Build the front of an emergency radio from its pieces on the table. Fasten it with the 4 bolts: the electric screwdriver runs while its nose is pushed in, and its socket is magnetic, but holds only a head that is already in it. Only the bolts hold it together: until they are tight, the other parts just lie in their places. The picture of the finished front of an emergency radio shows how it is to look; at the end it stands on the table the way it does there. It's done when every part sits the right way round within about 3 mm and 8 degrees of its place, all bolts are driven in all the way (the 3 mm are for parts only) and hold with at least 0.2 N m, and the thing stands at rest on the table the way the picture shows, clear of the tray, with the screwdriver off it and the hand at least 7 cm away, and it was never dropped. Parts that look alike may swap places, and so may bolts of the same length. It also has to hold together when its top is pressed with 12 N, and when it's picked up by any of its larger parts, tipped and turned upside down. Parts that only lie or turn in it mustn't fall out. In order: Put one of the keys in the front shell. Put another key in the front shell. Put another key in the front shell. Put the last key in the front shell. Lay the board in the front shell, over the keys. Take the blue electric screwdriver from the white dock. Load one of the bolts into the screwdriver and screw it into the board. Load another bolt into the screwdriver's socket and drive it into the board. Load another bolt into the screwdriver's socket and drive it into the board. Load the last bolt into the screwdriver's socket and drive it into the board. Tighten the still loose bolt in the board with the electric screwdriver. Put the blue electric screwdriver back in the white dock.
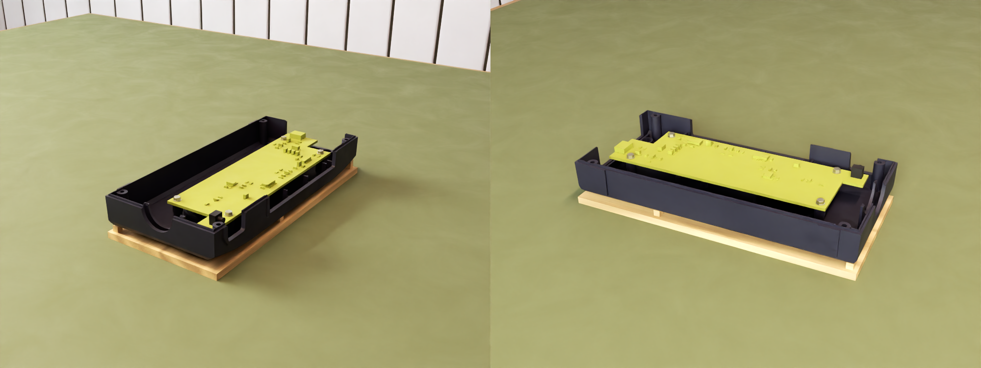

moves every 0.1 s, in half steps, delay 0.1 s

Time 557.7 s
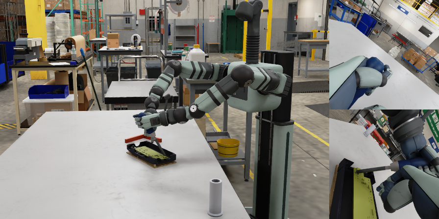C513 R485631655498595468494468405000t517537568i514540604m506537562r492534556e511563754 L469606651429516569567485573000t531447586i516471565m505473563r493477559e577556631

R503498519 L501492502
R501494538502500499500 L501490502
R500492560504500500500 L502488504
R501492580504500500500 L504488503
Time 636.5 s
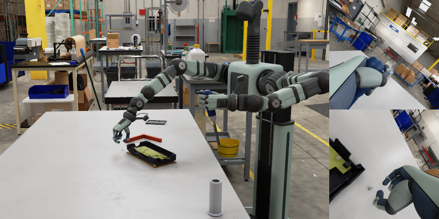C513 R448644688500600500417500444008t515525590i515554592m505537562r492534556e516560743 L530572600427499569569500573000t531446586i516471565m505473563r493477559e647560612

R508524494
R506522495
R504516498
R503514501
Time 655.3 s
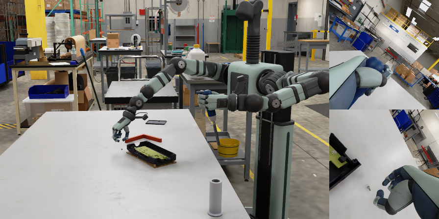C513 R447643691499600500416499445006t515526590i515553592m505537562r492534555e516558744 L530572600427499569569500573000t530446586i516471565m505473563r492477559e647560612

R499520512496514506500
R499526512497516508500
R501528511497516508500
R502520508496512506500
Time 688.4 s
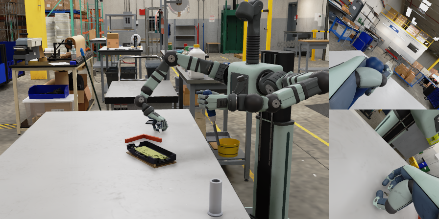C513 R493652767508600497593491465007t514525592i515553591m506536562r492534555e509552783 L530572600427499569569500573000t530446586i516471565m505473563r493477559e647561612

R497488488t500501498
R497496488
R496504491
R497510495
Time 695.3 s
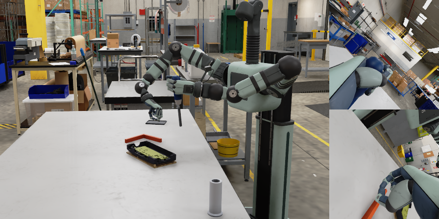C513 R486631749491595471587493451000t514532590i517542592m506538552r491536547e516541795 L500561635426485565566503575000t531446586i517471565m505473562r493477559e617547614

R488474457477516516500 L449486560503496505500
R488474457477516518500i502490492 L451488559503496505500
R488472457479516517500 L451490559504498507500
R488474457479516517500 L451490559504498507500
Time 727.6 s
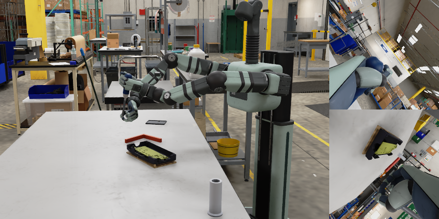C513 R449617696429531436571525434000t514533590i516541591m505537558r492535552e509554777 L448564694429459556558509581000t530446586i516471564m505473562r493476558e557566662

hold
hold
hold
Lr498486486
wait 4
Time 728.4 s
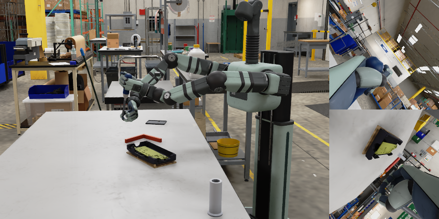C513 R449617696429531436571525434000t514533590i516541591m505537558r492535552e509554777 L448564694429459556558509581000t530446586i516471564m505473562r493477558e557566662

Lm500490483
hold
hold
hold
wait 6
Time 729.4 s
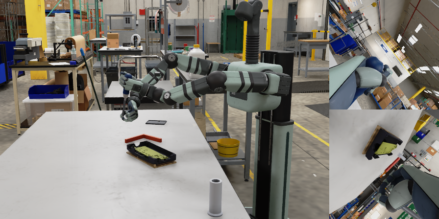C513 R449617696429531436571525434000t514533590i516541591m505537558r492535552e509554777 L448564694429459556558509581000t530446586i516471564m505473562r493477558e557566662

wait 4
Lr499486486
Li502493478
hold
hold
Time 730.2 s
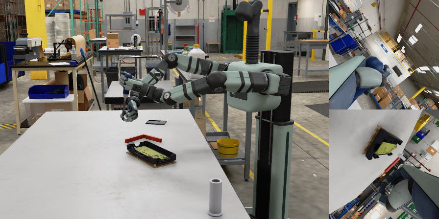C513 R449617696429531436571525434000t514533590i516541591m505537558r492535552e509554777 L448564694429459556558509581000t531446586i517471564m505473562r493477558e557566662

Li501493478
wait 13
Lr498486487
hold
hold
hold
Li500493478
hold
hold
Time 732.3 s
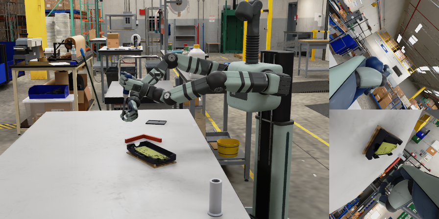C513 R449617696429531436571525434000t514533590i516541591m505537558r492535552e509554777 L448564694429459556558509581000t531446586i516471564m505473562r492476558e557566662

Lt497491494i501493478r499486486
hold
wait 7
Lt498491494
hold
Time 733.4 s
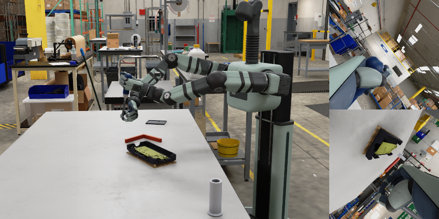C513 R449617696429531436571525434000t514533590i516541591m505537558r492535552e509554777 L448564694429459556558509581000t530446586i516471564m505473562r493476558e557566662

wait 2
R505498502m500500501 L505496497
R510498506t500498500i499504500m500500502r500499501 L510498493499500498500
R512498516t500496501i499508501r500499502 L513498489496500497500
R516498528t500495501i499509501m500500502r500499503 L515496486
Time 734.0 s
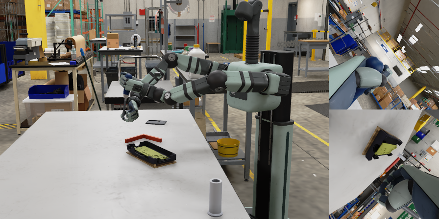C513 R450617697429531436571525434000t514532590i516543591m505537560r492534553e509554777 L449564693428459556558509581000t530446586i516471564m505473562r493476558e557566661

R516500541i499507501m500500502 L519496480497502499500m501491483
R514502551 L522500472496502497500i502493478
R512500548501504497500e504494536 L525504465496502495500
R515498531503510492500m500500501 L529506464496502495500
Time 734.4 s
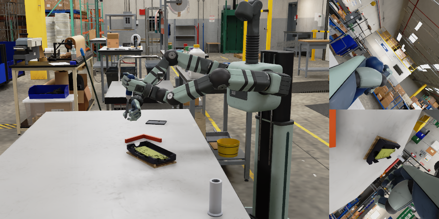C513 R452618706429531437570525433003t514528591i515551592m505537562r492534555e510551783 L452564689428462558559510580000t530446586i517471564m505473562r493476558e559563656

R517494507505514487500 L532506460496504495500
R518494482506520481500 L531508458494504496500t498491494i501493478
R519494466507524479500 L531510458494502496500e519498466
R520494459506524477500 L529512459496502495500
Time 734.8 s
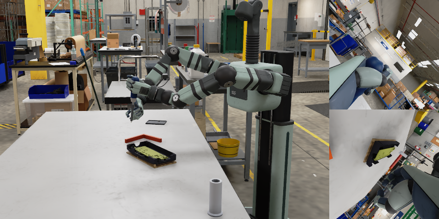C513 R455617707426541447564520426004t514528591i515551592m505537562r492534556e512546786 L458567680428466561561511578000t530446586i517471564m505473562r493476558e564559648

R520494459506526475500 L529512459496502495500
R518494460505526473500 L528512462494502496500
R517494458504526471500 L528514462494502496500r498486485
R519498457502526472500 L528516462494504496500
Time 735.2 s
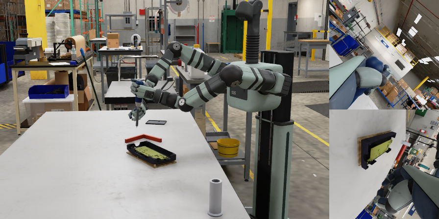C513 R459617698427557463552511415004t514528591i515551592m505537562r492534556e514540779 L464570672428471563563512577000t530446586i517471564m505473562r493476558e568558641

R519500457500524473500 L529516464494504496500
R519502457500524473500 L528518462496502495500
R520504459499524471500 L526518463496502495500
R522504458498524472500 L527518464494502496500m500490483
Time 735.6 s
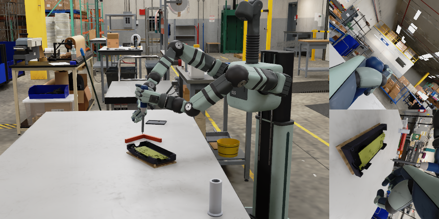C513 R462618689435572476537503407004t514528591i515551592m505537562r492534556e515539771 L469575663428475565564512575000t531446586i517471564m505473562r493477558e573557636

R519506457496524473500 L527520464494502496500r499486486
R517506458495522471500 L525522465494502496500
R517506456492522470500 L524524468
R517506456492522470500 L522524472496502497500
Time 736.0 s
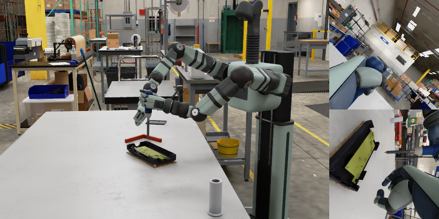C513 R467620679450585484517492402004t514528591i515551592m505537562r492534556e515541762 L475581655429480567566514574000t531446586i517471564m505473562r493477558e577558630

R517508458490522471500e494532474 L519524475496502497500
R517510458489522472500 L520524477496502497500i500493478
R519512457487520473500 L518526482496502497500
R519514457485520474500 L513520489
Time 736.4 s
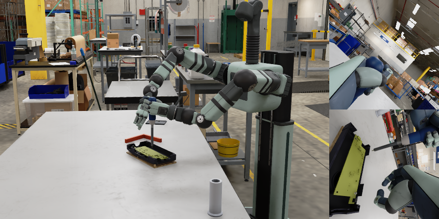C513 R470623670465592484501484401004t514528591i515551592m505537562r492534556e514546758 L478586650429482568567514573000t530446586i516471564m505473562r493477558e579560628

R517516458485520474500 L508520494497500499500
R517518458483520475500 L505518497i501493478
R517518458481518476500 L504516500
R516518463483516479500 L503510501r498486487
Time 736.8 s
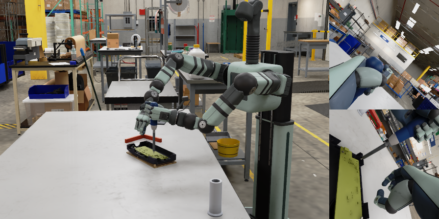C513 R474627661481595477482474405004t514528591i515551592m505537562r492534556e513553753 L480591648429483569567515573000t530446586i516471564m505473562r493477558e580564627

R515514472486514485500 L502506504
R513510480490510489500 L502504504
R508506489493504495500 L502502504
R505502497496502497500
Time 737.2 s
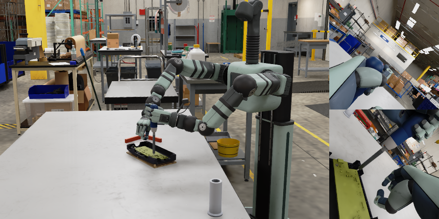C513 R477630654489595470470468410004t514528591i515551592m505537562r492534556e513560750 L480593648429483569567515573000t530446586i516471564m505473562r492476558e579566627

hold
hold
hold
hold
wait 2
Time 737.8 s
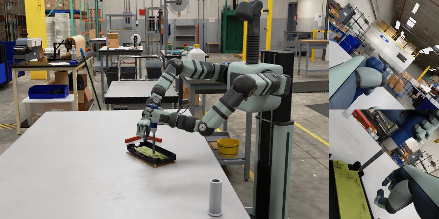C513 R477631654489595470470468410004t514528591i515551592m505537562r492534556e513560750 L479593648429483569567515573000t530446586i516471564m505473562r492476558e579566627

hold
Lr499486486
hold
hold
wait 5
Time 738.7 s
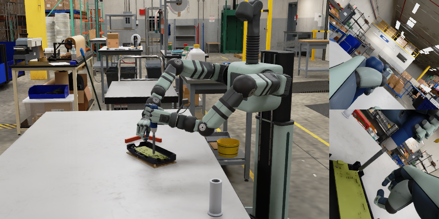C513 R477631654489595470470468410004t514528591i515551592m505537562r492534556e513560750 L480593648429483569567515573000t530446586i516471564m505473562r493476558e579566627

hold
hold
hold
hold
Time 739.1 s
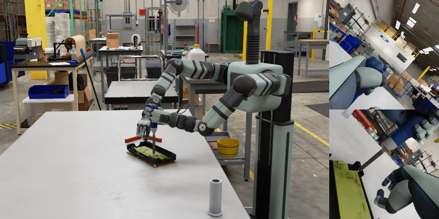C513 R477631654489595470470468410004t514528591i515551592m505537562r492534556e513560750 L480593648429483569567515573000t530446586i516471564m505473562r493476558e579566627

hold
Li502493478
hold
Lm500490484
Li501493478
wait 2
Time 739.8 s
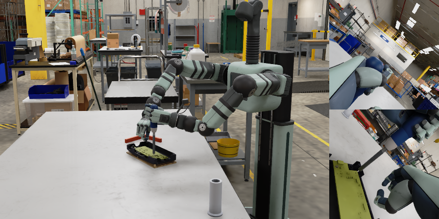C513 R477631654489595470470468410004t514528591i515551592m505537562r492534556e513560750 L480593648429483569567515573000t531446586i517471564m504473562r493476558e579566627

hold
hold
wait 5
Lr498486487
hold
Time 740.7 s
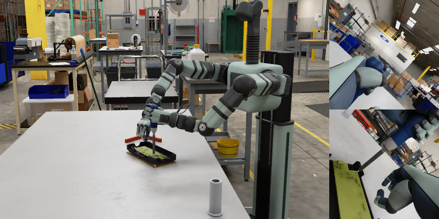C513 R477631654489595470470468410004t514528591i515551592m505537562r492534556e513560750 L480593648429483569567515573000t531446586i517471564m504473562r493476558e579566627

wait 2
L503498501
L502500499499500498500
L500504500i500493478
L498504501499500498500
L498506501
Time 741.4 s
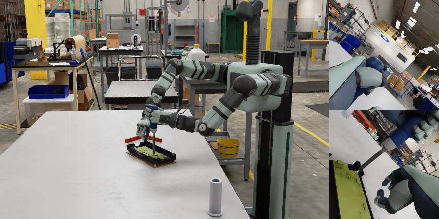C513 R477631654489595470470468410004t514528591i515551592m505537562r492534556e513560750 L479594647429483569567514573000t531446586i516471564m504473562r492476558e579566627

L500504500499500498500i501493478m501490484r499486486
L501502502t497491494
hold
L502498504
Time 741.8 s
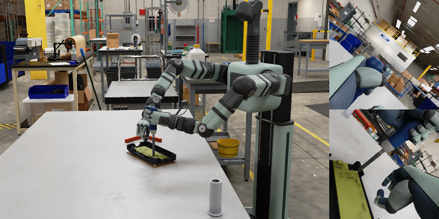C513 R477631654489595470470468410004t514528591i515551592m505537562r492534556e513560750 L479595647429484569567514573000t530446586i516471564m505473562r493476558e579567628

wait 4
L502498504
Lt498491494
L502500504
hold
hold
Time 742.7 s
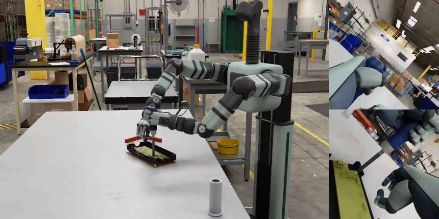C513 R477631654489595470470468410004t514528591i515551592m505537562r492534556e513560750 L479596647429484569567514573000t530446586i516471564m505473562r493476558e578567628

hold
L504498503
Lm500490484
L503498501
hold
L501498502
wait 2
L502498504
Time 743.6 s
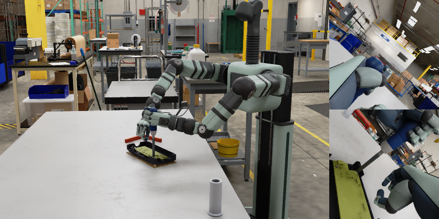C513 R477631654489595470470468410004t514528591i515551592m505537562r492534556e513560750 L479596647429484569567514573000t530446586i516471564m505473562r493476558e578568628

hold
L503498505
L504498505i502493478
L505498502
L503498501
L502498499i501493478
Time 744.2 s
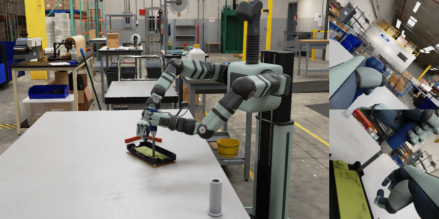C513 R477631654489595470470468410004t514528591i515551592m505537562r492534556e513560750 L479596647429484569567514573000t530446586i517471564m505473562r493476558e578568628

L500498500t498491494
L500500500
L500500504
hold
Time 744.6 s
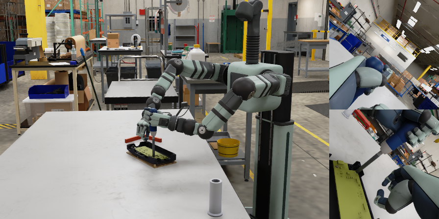C513 R477631654489595470470468410004t514528591i515551592m505537562r492534556e513560750 L479597647429484569567514573000t530446586i517471564m505473562r493476558e578568628

L501498506
L503498505
L504498503
hold
L503500501
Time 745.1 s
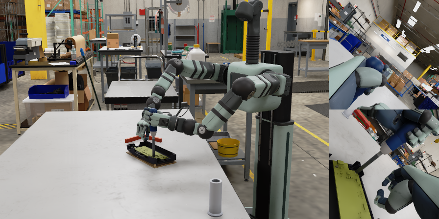C513 R477631654489595470470468410004t514528591i515551592m505537562r492534556e513560750 L479597647429484569567514573000t531446586i517471564m505473562r493476558e578568628

hold
hold
R501498502
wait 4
L501502502
L501506502
L502508504
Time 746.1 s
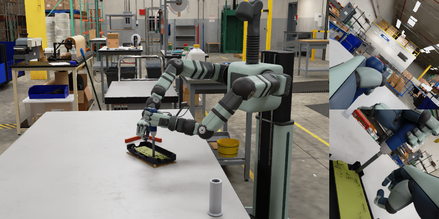C513 R477630654489595470470468410004t514528591i515551592m505537562r492534556e513561750 L479597647429484569567514573000t531446586i517471564m505473562r493476558e578569628

hold
L501508502i500493478r498486487
L499508503
hold
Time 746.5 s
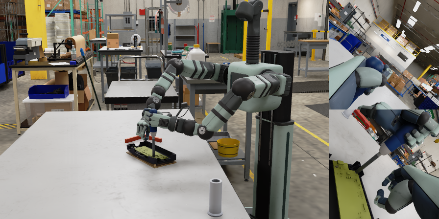C513 R477630654489595470470468410004t514528591i515551592m505537562r492534556e513561750 L479598647429484569567514573000t531446586i516471564m505473562r493476558e578569628

L501506502
Li501493478
hold
hold
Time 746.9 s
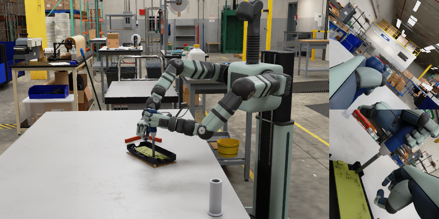C513 R477630654489595470470468410004t514528591i515551592m505537562r492534556e513561750 L478598647429485569567514573000t531446586i516471564m505473562r493476558e578569628

hold
hold
L503506501
hold
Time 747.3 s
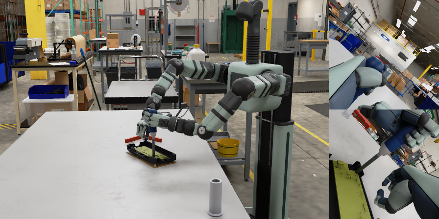C513 R477630654489595470470468410004t514528591i515551592m505537562r492534556e513561750 L478598647429485569567514573000t531446586i516471564m505473562r493476558e578569628

hold
L501506502
Lr499486486
hold
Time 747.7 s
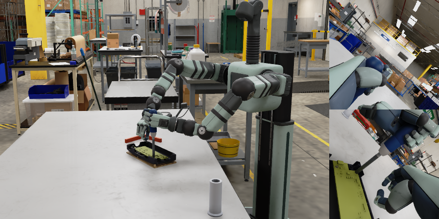C513 R477630654489595470470468410004t514528591i515551592m505537562r492534556e513561750 L478598647429485569567514573000t531446586i516471564m505473562r493476558e578569628

L503506501
hold
hold
L501506502
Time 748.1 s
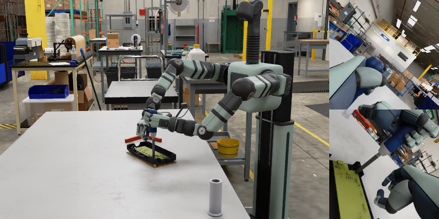C513 R477630654489595470470468410004t514528591i515551592m505537562r492534556e513561750 L479598647429485569567514573000t531446586i516471564m505473562r493476558e578569628

hold
hold
L503506501
hold
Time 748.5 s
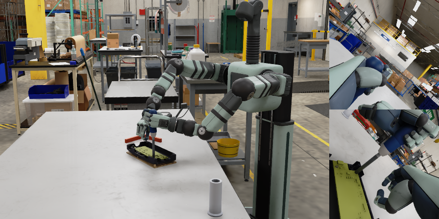C513 R477630654489595470470468410004t514528591i515551592m505537562r492534556e513561750 L478598647429485569567514573000t531446586i516471564m505473562r493476558e578569628

hold
L501506502
hold
hold
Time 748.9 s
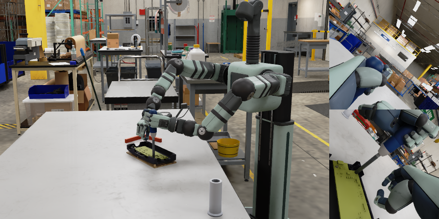C513 R477630654489595470470468410004t514528591i515551592m505537562r492534556e513561750 L478598647429485569567514573000t531446586i516471564m505473562r493476558e578570628

hold
L503506501
hold
hold
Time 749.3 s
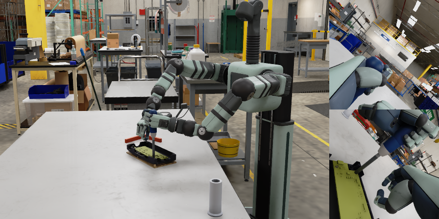C513 R477630654489595470470468410004t514528591i515551592m505537562r492534556e513561750 L479599647429485569567514573000t531446586i516471564m505473562r493476558e577570628

L501506502m500491483
hold
hold
hold
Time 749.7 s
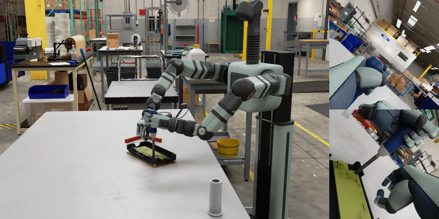C513 R477630654489595469470468410004t514528591i515551592m505537562r492534556e513561750 L478599647429485569567514573000t531446586i516471564m505473562r493476558e577570628

hold
hold
Lr498486487
hold
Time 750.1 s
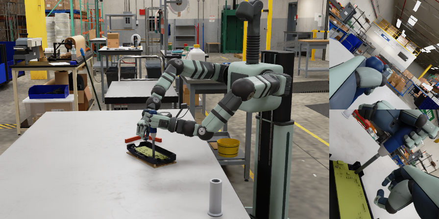C513 R477630654489595469470468410004t514528591i515551592m505537562r492534556e513561750 L478599647429485569567514573000t531446586i516471564m505473562r493476558e577570628

hold
hold
L503502501r498486486
L504500498
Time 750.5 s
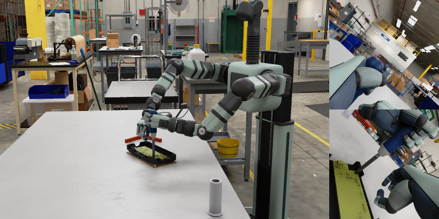C513 R477630654489595470470468410004t514528591i515551592m505537562r492534556e513561750 L478599647429485569567514573000t531446586i516471564m505473562r493476558e577570628

L505498496503500501500
L505496491505500502500
L505494478514500502500
L504494462523500502500
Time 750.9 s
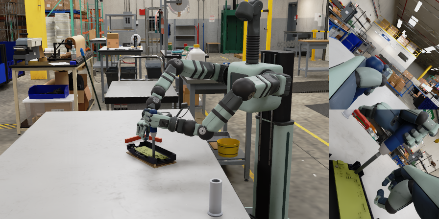C513 R477630654489595470470468410004t514528591i515551592m505537562r492534556e513561750 L479598646429483568567512573000t531446586i516471564m504473562r492476558e578569628

L504496449530500501500
L504498445534500501500
L504502440537500502500
L504506440537500502500r499486486
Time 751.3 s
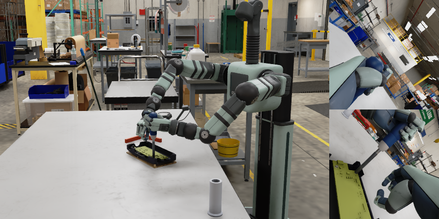C513 R477630654489595470470468410004t514528591i515551592m505537562r492534556e513560750 L479597635429467562567494574000t530446586i516471564m504473562r492476558e581573625

L504510449531500500500
L502508463524500499500
L503502479513500500500
L503496492507500501500
